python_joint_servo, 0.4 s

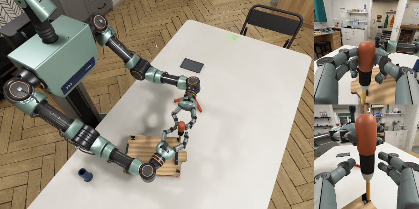R joints 45 -3 42 89 -80 -3, 666 27 210, 13 99 1, 99 -13 0, 43, tips 0 -31 145, 12 30 147, -12 30 146. L joints 39 4 61 91 -80 12, 666 43 258, 22 -98 0, -98 -21 2, 26, tips 0 21 144, 12 -22 146, -12 -22 146. Torso joints 671. Base. Camera 831 -374 1088, -32 46 -83, 86 51 -5
right.servo_j([0.786, -0.055, 0.739, 1.547, -1.396, -0.048])
right.gripper.move(0.043)
right.move_thumb(0.000, -0.031, 0.145)
right.move_index(0.012, 0.030, 0.147)
right.move_middle(-0.012, 0.030, 0.146)
left.servo_j([0.687, 0.067, 1.069, 1.593, -1.390, 0.203])
left.gripper.move(0.026)
left.move_thumb(0.000, 0.021, 0.144)
left.move_index(0.012, -0.022, 0.146)
left.move_middle(-0.012, -0.022, 0.146)
torso.move(0.671)
base.move(0.000, 0.000, 0.000)

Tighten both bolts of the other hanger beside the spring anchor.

right.servo_j([0.742, -0.059, 0.829, 1.534, -1.370, -0.008])
right.gripper.move(0.044)
right.move_thumb(0.000, -0.030, 0.145)
right.move_index(0.012, 0.031, 0.147)
right.move_middle(-0.012, 0.029, 0.147)
left.servo_j([0.712, 0.068, 1.041, 1.598, -1.418, 0.201])
left.gripper.move(0.012)
left.move_thumb(0.000, -0.009, 0.129)
left.move_index(0.012, 0.003, 0.135)
left.move_middle(-0.012, 0.002, 0.137)
